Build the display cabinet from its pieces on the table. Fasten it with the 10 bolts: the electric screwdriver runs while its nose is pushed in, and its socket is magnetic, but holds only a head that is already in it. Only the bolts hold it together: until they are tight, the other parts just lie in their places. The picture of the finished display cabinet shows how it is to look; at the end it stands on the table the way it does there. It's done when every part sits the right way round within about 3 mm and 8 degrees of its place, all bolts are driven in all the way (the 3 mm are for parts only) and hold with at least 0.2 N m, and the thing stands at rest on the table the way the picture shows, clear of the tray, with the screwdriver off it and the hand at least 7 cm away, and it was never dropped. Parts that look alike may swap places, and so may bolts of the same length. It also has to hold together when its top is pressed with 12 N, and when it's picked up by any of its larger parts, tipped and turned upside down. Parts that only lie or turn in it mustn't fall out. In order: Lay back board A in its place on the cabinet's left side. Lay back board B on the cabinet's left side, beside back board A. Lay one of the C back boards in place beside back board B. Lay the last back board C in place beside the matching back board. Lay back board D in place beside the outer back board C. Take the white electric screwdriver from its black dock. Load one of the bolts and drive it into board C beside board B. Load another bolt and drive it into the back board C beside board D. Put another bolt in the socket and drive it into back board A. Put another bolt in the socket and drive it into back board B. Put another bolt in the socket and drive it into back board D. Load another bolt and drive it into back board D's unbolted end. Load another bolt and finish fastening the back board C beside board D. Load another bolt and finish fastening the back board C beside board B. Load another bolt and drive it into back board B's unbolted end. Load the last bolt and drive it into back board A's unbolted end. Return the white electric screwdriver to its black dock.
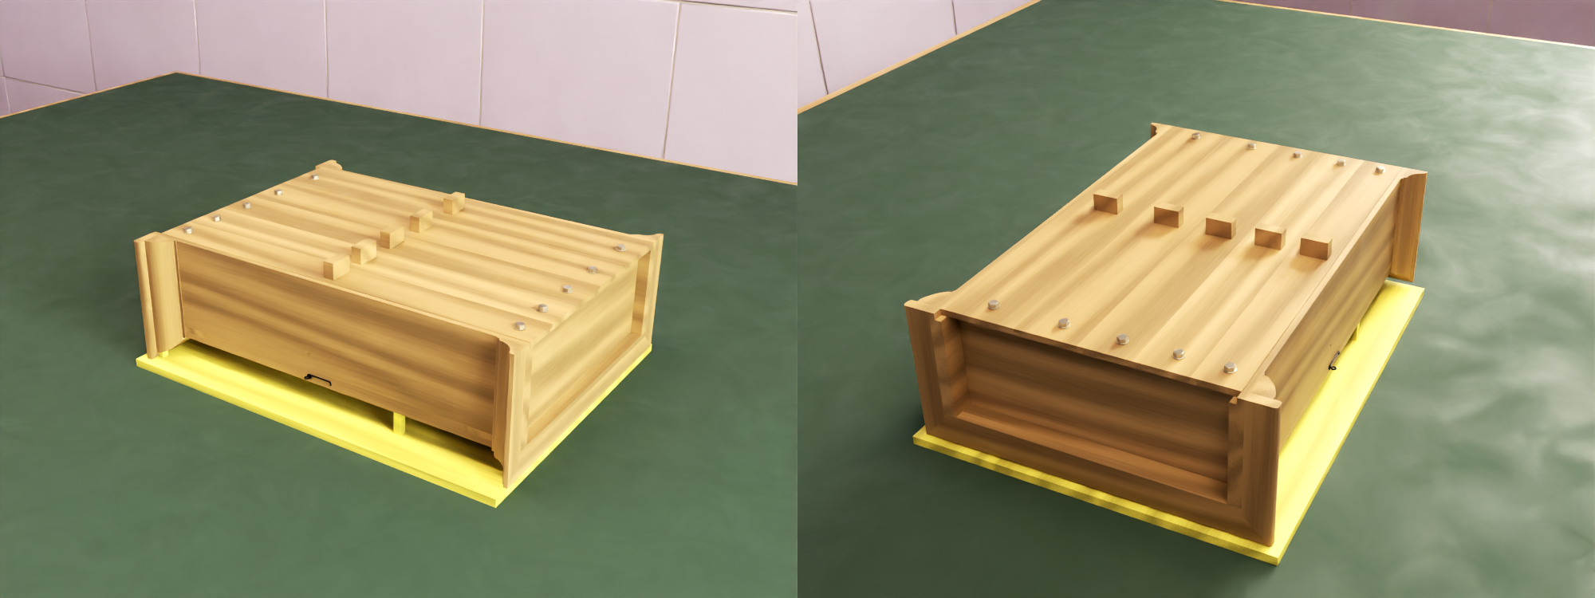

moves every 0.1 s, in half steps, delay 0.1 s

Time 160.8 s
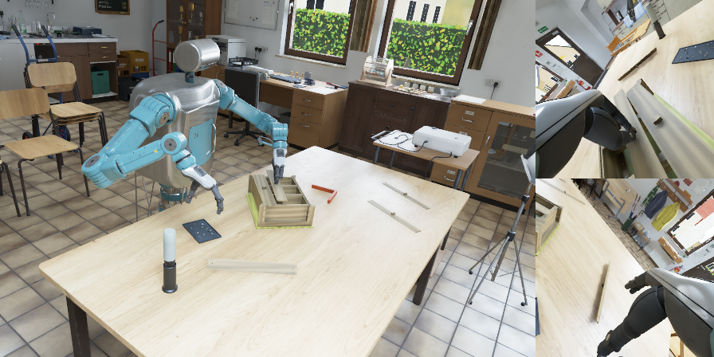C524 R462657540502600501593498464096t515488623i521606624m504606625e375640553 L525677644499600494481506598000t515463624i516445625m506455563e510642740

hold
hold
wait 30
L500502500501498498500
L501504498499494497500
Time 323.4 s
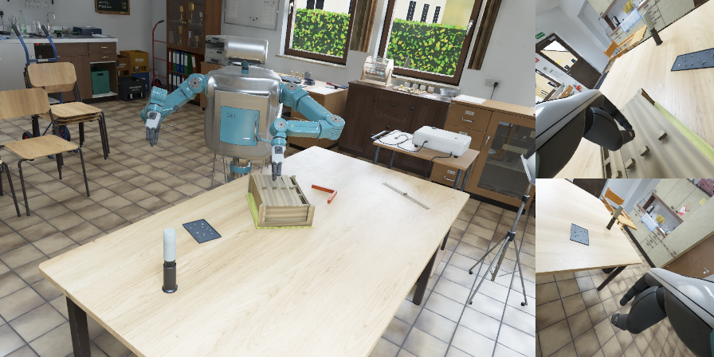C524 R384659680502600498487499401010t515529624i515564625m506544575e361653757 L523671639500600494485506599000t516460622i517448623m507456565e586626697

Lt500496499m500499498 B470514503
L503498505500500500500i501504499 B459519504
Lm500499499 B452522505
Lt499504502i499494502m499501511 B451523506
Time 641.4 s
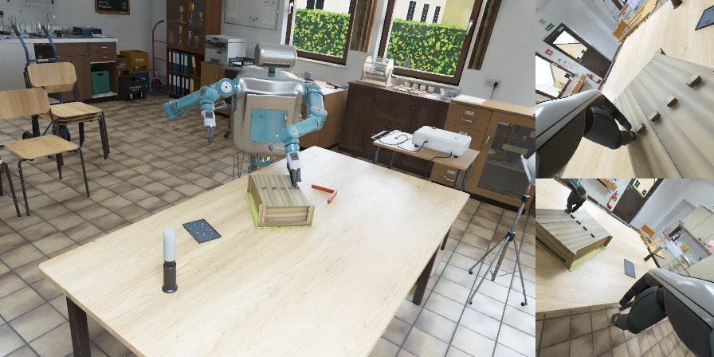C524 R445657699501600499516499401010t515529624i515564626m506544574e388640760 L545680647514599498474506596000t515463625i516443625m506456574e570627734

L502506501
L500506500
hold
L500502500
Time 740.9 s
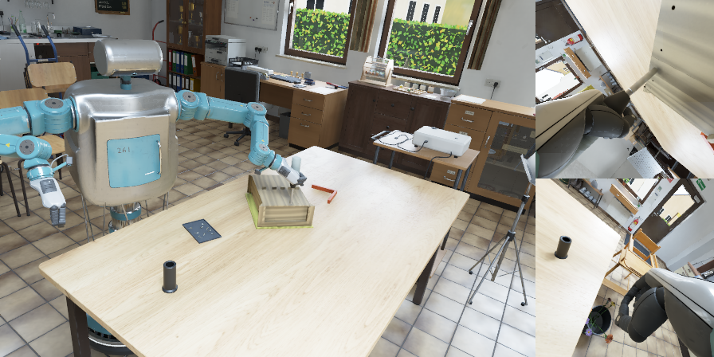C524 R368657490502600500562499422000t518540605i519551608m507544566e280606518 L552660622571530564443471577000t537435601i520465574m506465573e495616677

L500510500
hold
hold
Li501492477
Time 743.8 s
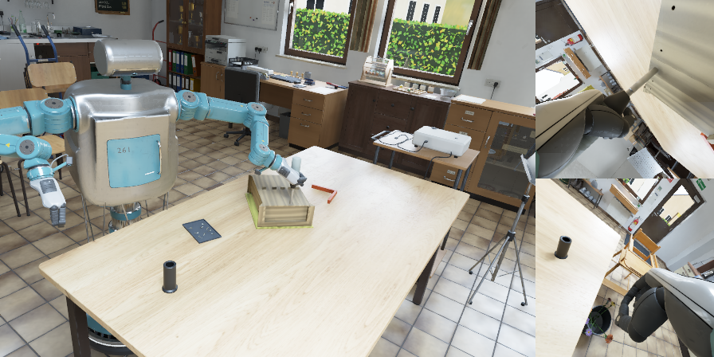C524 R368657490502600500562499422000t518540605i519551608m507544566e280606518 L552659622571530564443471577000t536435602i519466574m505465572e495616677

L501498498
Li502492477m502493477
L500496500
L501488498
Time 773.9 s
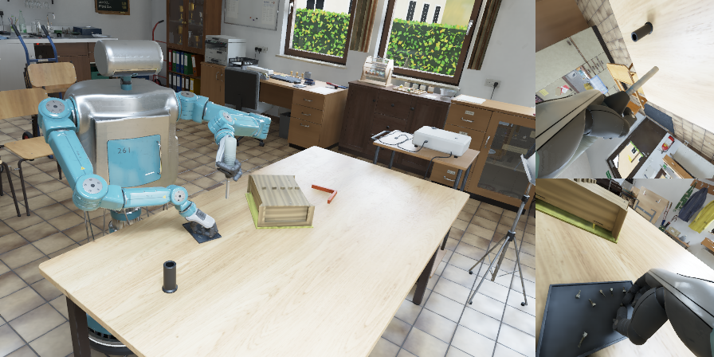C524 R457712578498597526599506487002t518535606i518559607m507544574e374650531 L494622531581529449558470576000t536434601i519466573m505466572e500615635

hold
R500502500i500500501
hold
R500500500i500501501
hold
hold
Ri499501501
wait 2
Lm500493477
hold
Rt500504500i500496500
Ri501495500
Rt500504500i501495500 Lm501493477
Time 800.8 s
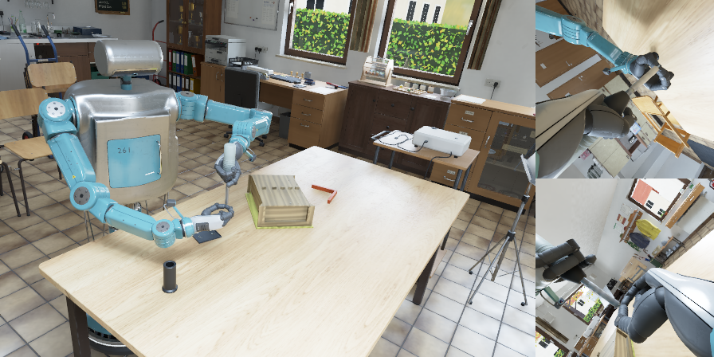C524 R481657542548480586587498451000t518539606i519551608m507544566e372656536 L487628527542529414589470534000t537435602i520466573m506466572e501612645

L500500500502498501500
L500500500500496500500
L500496500
L500492500
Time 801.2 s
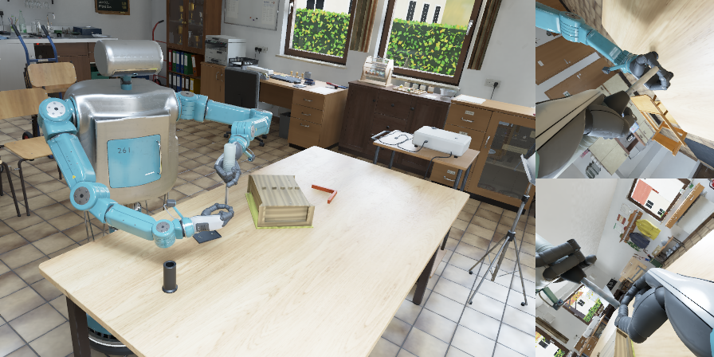C524 R481656542548480586587498451000t518539606i519551608m507544566e372656536 L487627527544529415588470536000t537435602i520466573m506466572e501612645

L500484500
L497478501
L497478501m500492480
L499480502
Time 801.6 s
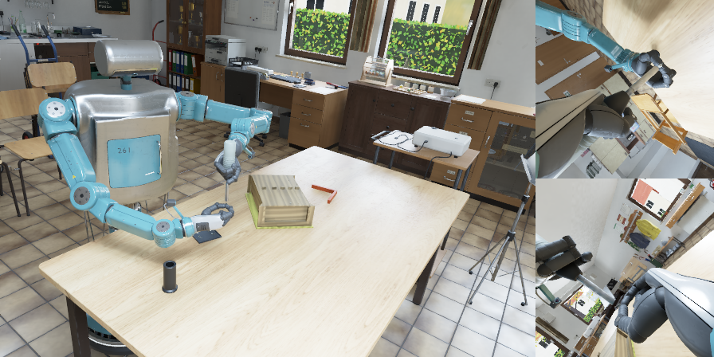C524 R481656542548480586587498451000t518539606i519551608m507544566e372656536 L487624527544529415588470536000t537435602i520466573m505466572e501611644

L500486500
L500492500
hold
hold
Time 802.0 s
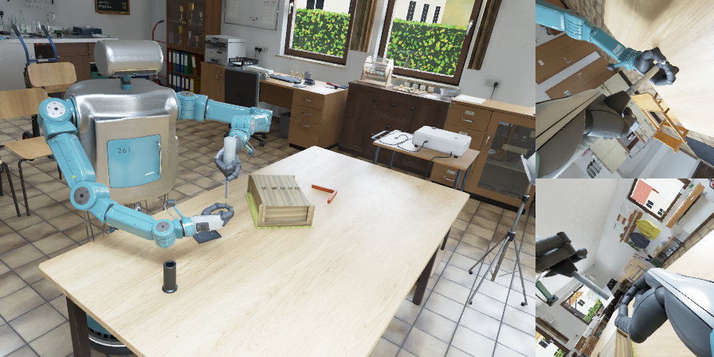C524 R481656542548480586587498451000t518539606i519551608m507544566e372656536 L487622527544528415588470536000t537435602i520466573m505466572e501610644

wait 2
Lm501492480
hold
L500490500
L498478499
L499460497504500501500
L499448497i501491478
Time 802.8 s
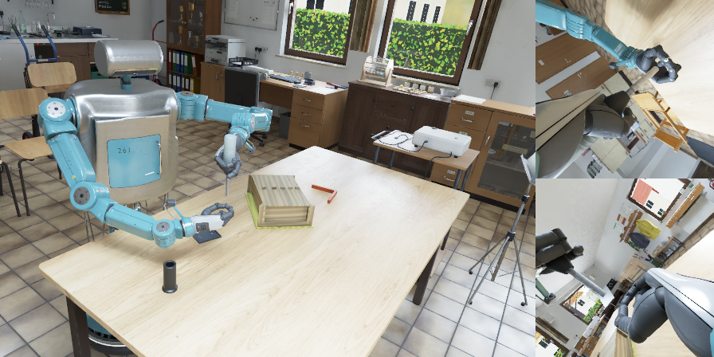C524 R481656542548480586587498451000t518539606i519551608m507544566e372656536 L487618527544529415588470536000t537435602i520466573m505466572e501608643

L501440498e499468489
Re497500495 L501438498
L498448499503500499500
L498464499
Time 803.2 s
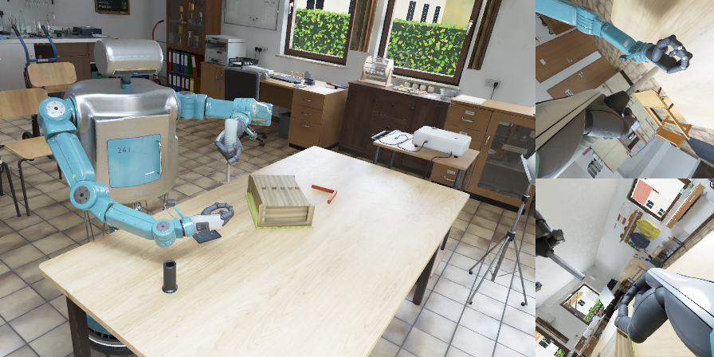C524 R481657542548480586587498451000t518539606i519551608m507544566e371656536 L487606526544530415588469535000t537435602i519466573m505466572e501603640

R500498500 L498476499502500501500
hold
hold
hold
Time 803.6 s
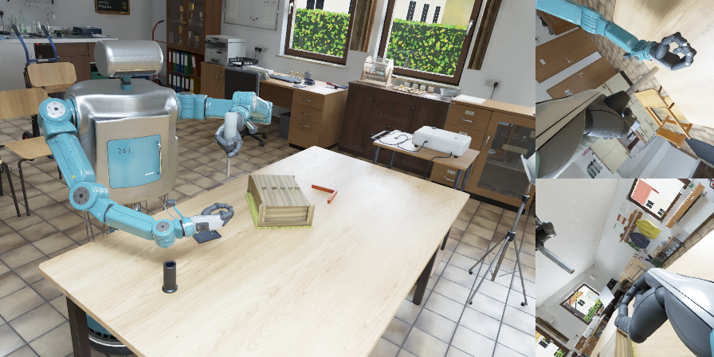C524 R481656542548480586587498451000t518539606i519551608m507544566e371656536 L487603526544530415588469535000t537435602i519466573m505466572e501602640

Lm502492480
hold
hold
hold
hold
hold
L500498500m501492479
hold
hold
hold
Li502492478
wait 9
Lm500492480
hold
hold
hold
L500502500
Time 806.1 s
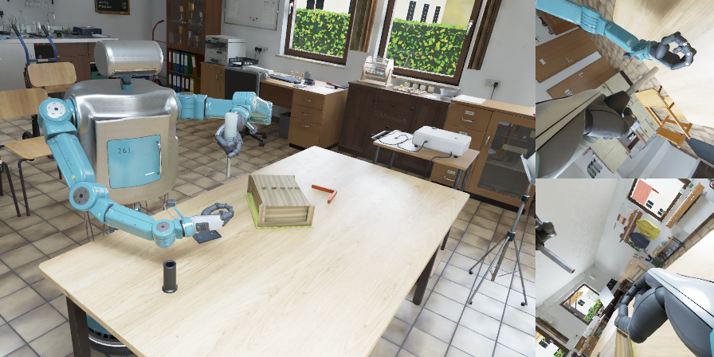C524 R481656542548480586587498451000t518539606i519551608m507544566e371656536 L487603526544530415588469535000t537435602i520466573m505466572e501602640

L498508499
L498520499502502501500
L498534499502504501500m501492480e501510509
L498544499500504500500
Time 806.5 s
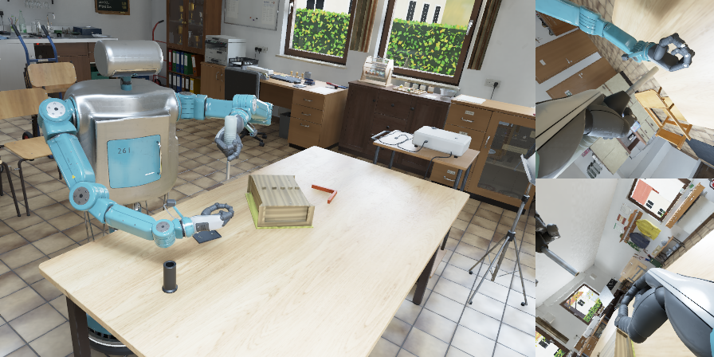C524 R481656542548480586587498451000t518539606i519551608m507544566e371656536 L487608526543530415589469534000t537435602i520466573m505466572e501603640

L499548497500506500500
L499550497502506501500
L500548500502504501500
L499540502500504500500
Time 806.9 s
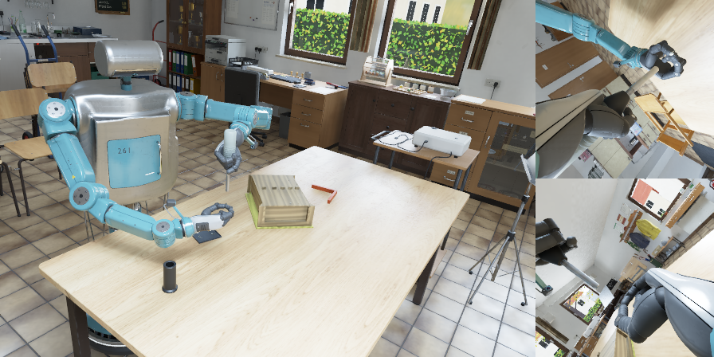C524 R481656542548480586587498451000t518539606i519551608m507544566e371656536 L487618525540530413590469531000t537435602i520466573m505466572e501608642

L499528502
L497516501502502501500
L498506499
hold
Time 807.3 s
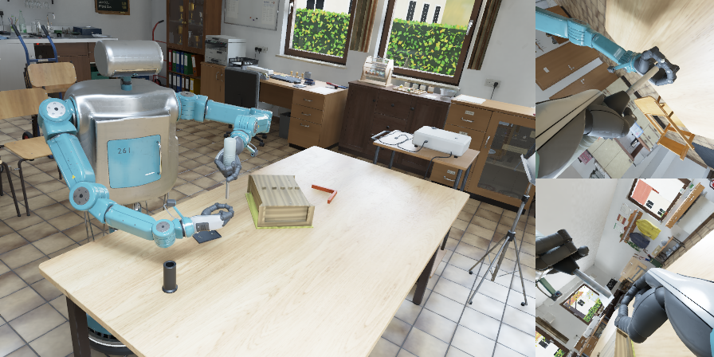C524 R481656542548480586587498451000t518539606i519551608m507544566e371656536 L486623525539529413590469529000t537435602i520466573m505466572e501611642

hold
Lm502492480
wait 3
Lt498494495
hold
hold
Lm501492479
hold
Lt498495497i501491478
Lt497495498
hold
Lm500492480
hold
hold
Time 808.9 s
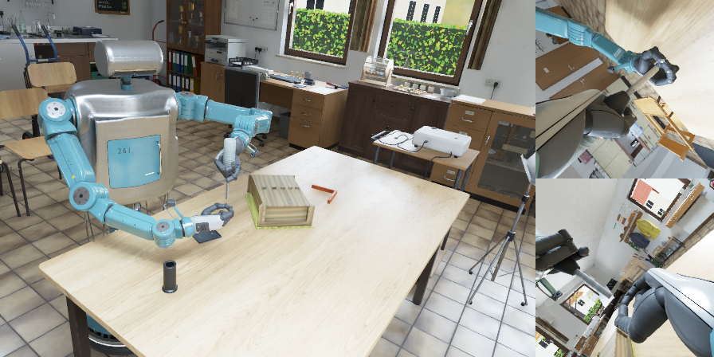C524 R481656542548480586587498451000t518539606i519551608m507544566e371656536 L486623525539530413590469529000t537435601i519466573m506466572e501611642

hold
hold
hold
hold
Lm501492480
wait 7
Lm502492480
hold
hold
hold
hold
hold
Lt497494497
hold
Lm501492479
hold
hold
hold
L499502502
L497510503502504501500
L494516504502508501500
L495516503
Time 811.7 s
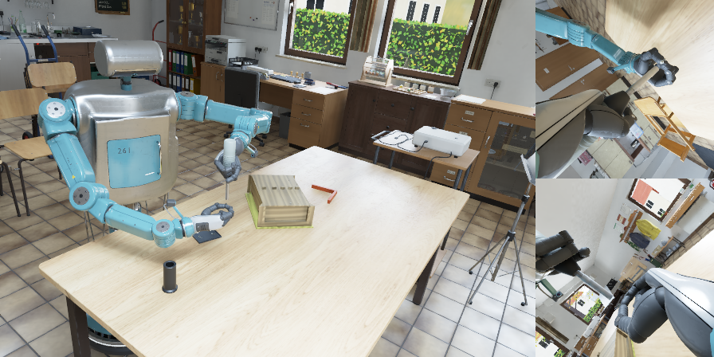C524 R481656542548480586587498451000t518539606i519551608m507544566e371656536 L486625525537530412591469528000t537435602i519466573m506466572e501612643

L497512501i502491478
L497508501
L500504500502498501500
L500502500502496501500m500492480
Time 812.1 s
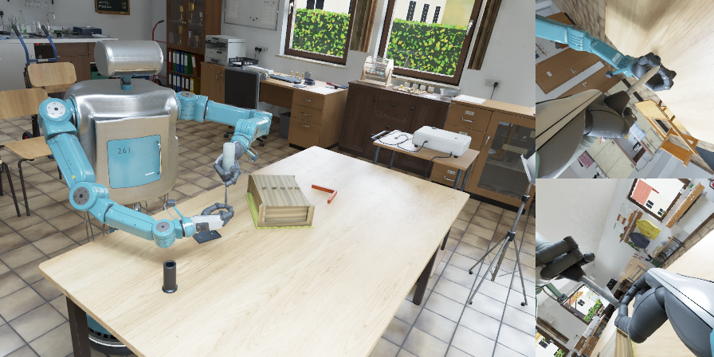C524 R481656542548480586587498451000t518539606i519551608m507544566e371656536 L485627526536530411591469526000t537435602i520466573m506466572e501613643

L499500502500496500500
L499500502500496500500
L501500503502496501500
L502500501502496501500
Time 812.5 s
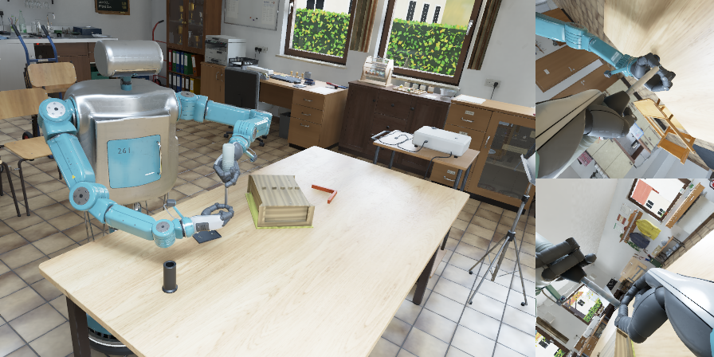C524 R481656542548480586587498451000t518539606i519551608m507544566e371656536 L486628526539529413590469529000t537435602i519466573m505466572e501613643

L502500501m501492480
L501500503502498501500
L501498503502498501500
L499494502
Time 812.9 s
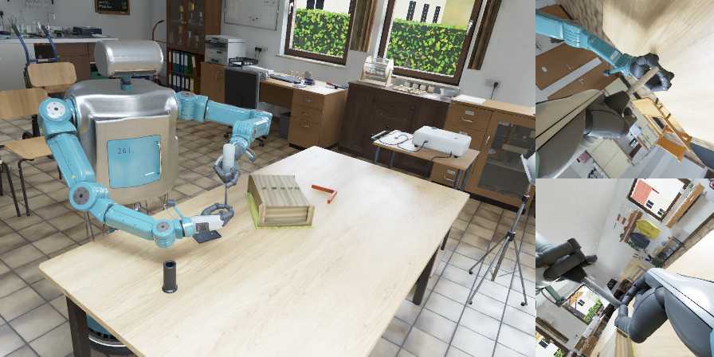C524 R481656542548480586587498451000t518539606i519551608m507544566e371656536 L486628526540530413590469531000t537435602i520466573m505466572e501613643

L499488502
Rt499502499 L499480502e502486501
L499478504
Ri501497498 L499480502
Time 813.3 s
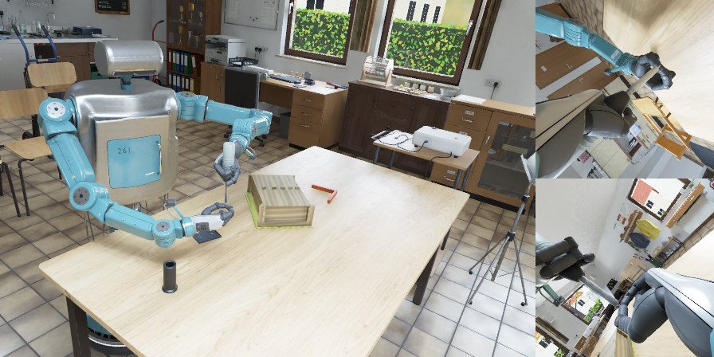C524 R481656542548480586587498451000t517539606i519550607m507544566e371656536 L486625526540529413590469531000t537435602i520466573m505466572e501611644

Rt501503499i500498499 L500486500
L500492500
hold
hold
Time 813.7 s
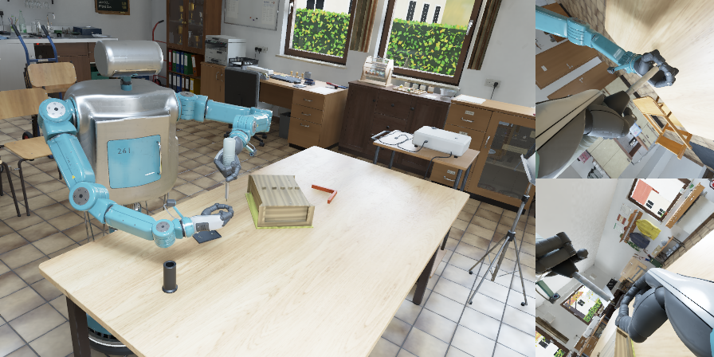C524 R481656542548480586587498451000t517540606i519550607m507544566e371656536 L486623526540530414590469531000t537435602i519466573m505466572e501610643

hold
Lm502492480
hold
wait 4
Lm501492480
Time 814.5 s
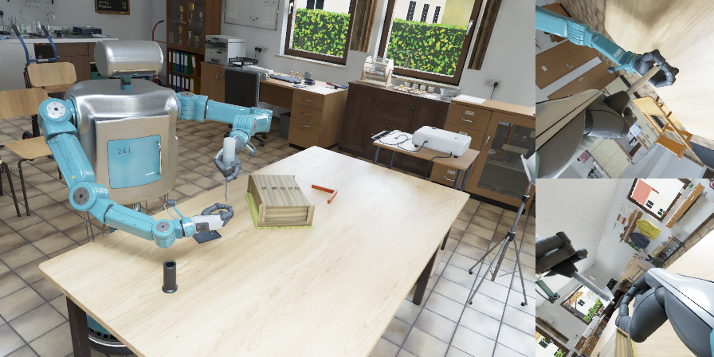C524 R481656542548480586587498451000t517540606i519550607m507544566e371656536 L486623526540530414590469531000t537435602i520466573m506466572e501610643

hold
hold
Lt498493496
hold
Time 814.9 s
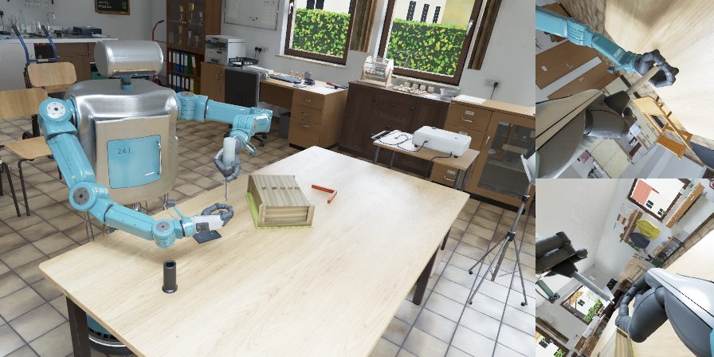C524 R481656542548480586587498451000t517540606i519550607m507544566e371656536 L486623526540530414590469531000t537435602i520466573m506466572e501610643

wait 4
Lm500492480
hold
Li501491478
Lt497493496
hold
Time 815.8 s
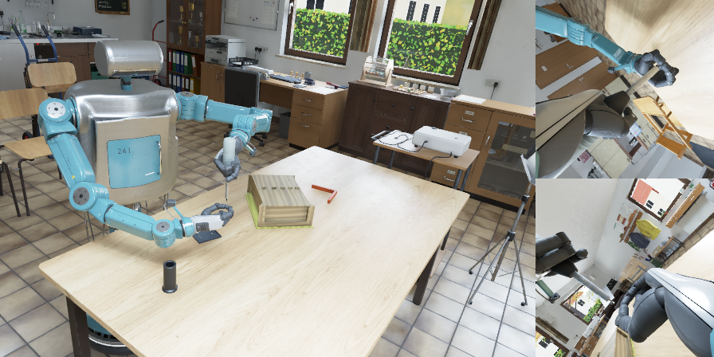C524 R481656542548480586587498451000t517540606i519550607m507544566e371656536 L486623526540530414590469531000t537435602i519466573m505466572e501610643

hold
Lm501492480
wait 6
Lt497493496
hold
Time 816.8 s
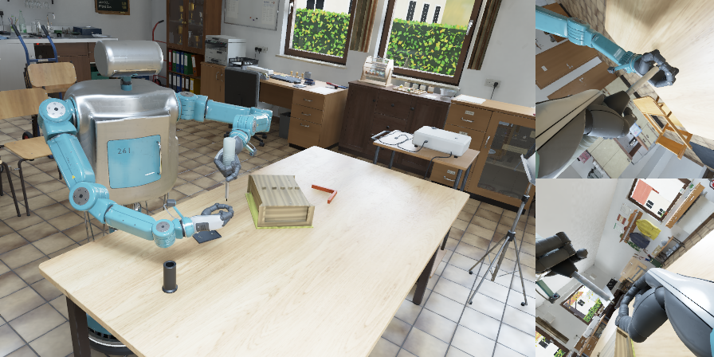C524 R481656542548480586587498451000t517540606i519550607m507544566e371656536 L486623526540530414590469531000t537435602i519466573m505466572e501610643

hold
Lm502492480
Li502491478
hold
hold
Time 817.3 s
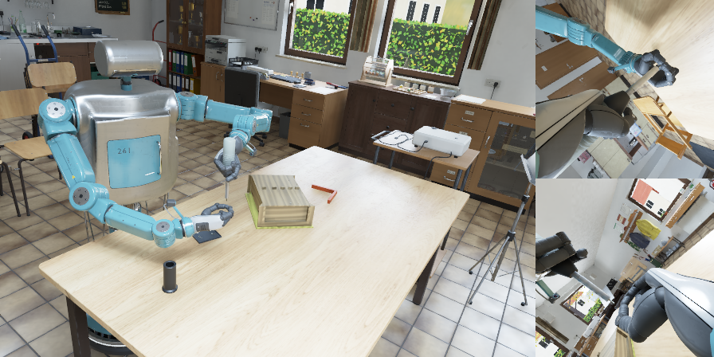C524 R481656542548480586587498451000t517540606i519550607m507544566e371656536 L486623526540530414590469531000t537435602i519466573m506466572e501610643

hold
hold
hold
Lm501492480
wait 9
Lm500492480
hold
hold
hold
hold
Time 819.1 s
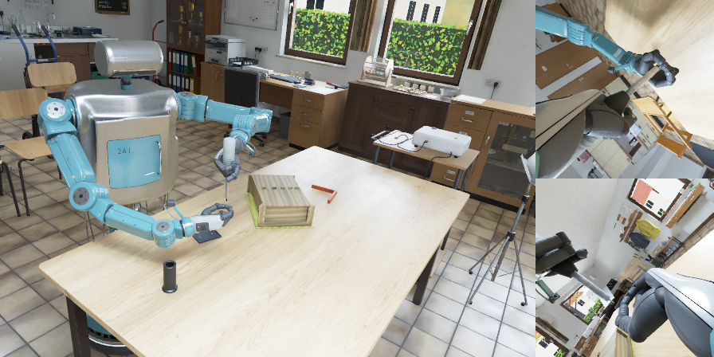C524 R481656542548480586587498451000t517540606i519550607m507544566e371656536 L486623526540530414590469531000t537435602i519466573m505466572e501610643

R497500495 L503500505502496501500
R487500477 L515506524502486501500m501492480
R470498456497502501500 L532512544504476499500
R447498443489504507500 L548518560507466498500
